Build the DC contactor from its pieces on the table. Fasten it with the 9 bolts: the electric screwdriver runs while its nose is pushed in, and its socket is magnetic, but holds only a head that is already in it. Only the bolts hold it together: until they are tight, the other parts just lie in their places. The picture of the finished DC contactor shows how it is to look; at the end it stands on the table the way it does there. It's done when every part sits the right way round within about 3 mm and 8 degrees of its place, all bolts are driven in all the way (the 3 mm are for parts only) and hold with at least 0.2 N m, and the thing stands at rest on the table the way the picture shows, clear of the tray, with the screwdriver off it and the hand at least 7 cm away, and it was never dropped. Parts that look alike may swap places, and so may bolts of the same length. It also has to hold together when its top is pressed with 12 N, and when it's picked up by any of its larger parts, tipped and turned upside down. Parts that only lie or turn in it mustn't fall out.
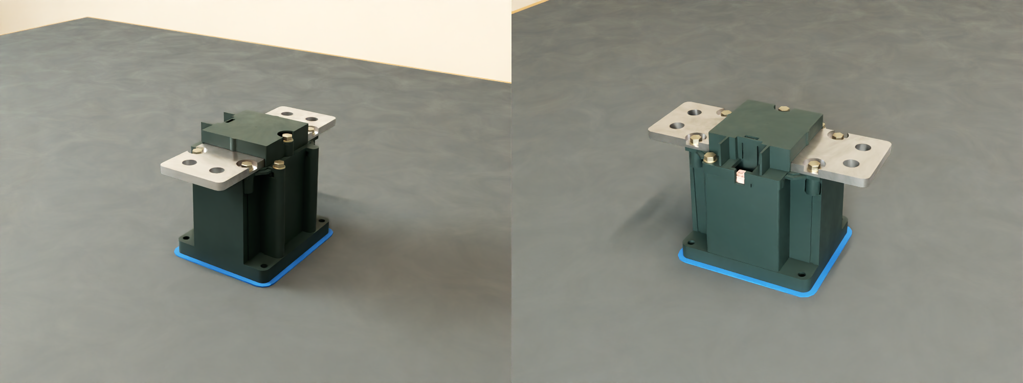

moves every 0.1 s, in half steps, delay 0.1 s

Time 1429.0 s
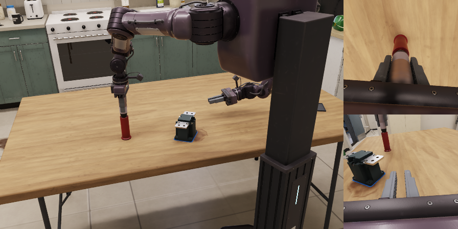C527 R540677637403515482482501598014e631598621 L439667595500600500496500400035e458557534

hold
hold
hold
hold
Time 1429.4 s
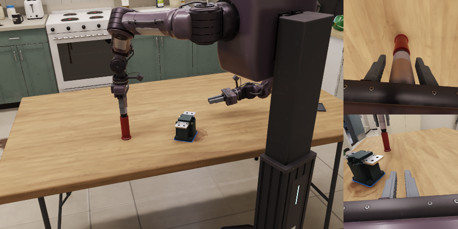C527 R540678638403515482482501598014e631598621 L439667596500600500496500400062e458557534

hold
hold
hold
hold
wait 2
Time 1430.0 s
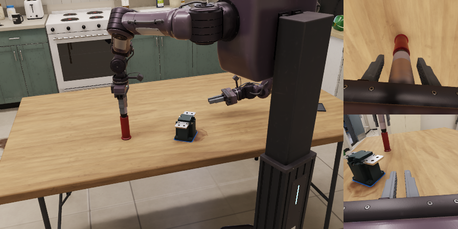C527 R540677638403515482482501598014e631598621 L439667595500600500496500400062e458557534

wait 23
L500496497
L500488497
L502474496
L502460496
L500446497
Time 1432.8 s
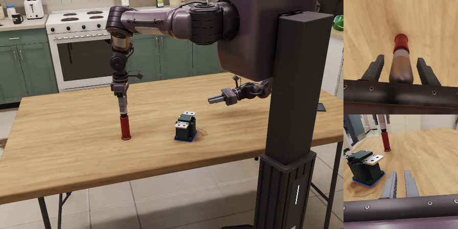C527 R540677638403515482482501598014e631598621 L439663595500600500496500400062e457556533

L502436499
L500434500
L499440498
L499452496
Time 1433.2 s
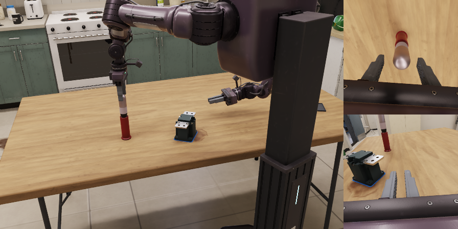C527 R540677638403515482482501598014e631598621 L439650596500600501496501400062e456549530

L501468494
L504482495
hold
hold
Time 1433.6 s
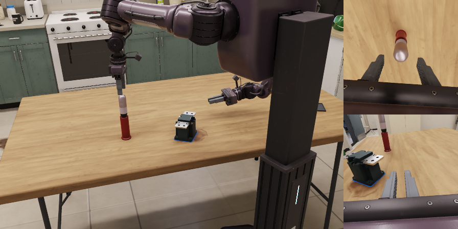C527 R540677638403515482482501598014e631598621 L439644595500600500496500400062e455545528

hold
hold
hold
hold
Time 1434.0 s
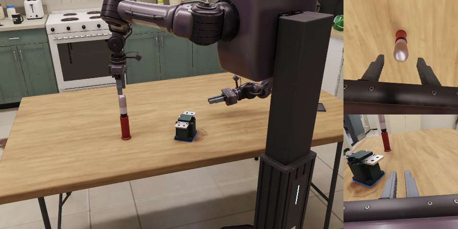C527 R540677638403515482482501598014e631598621 L439644595500600500496500400062e455545528

hold
L500498497
hold
hold
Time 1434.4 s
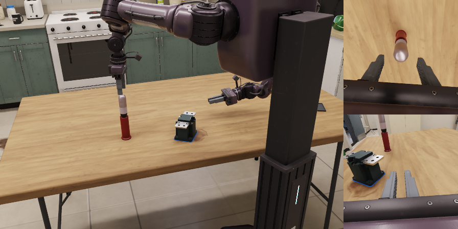C527 R540677638403515482482501598014e631598621 L439644595500600500496500400062e455545528

done
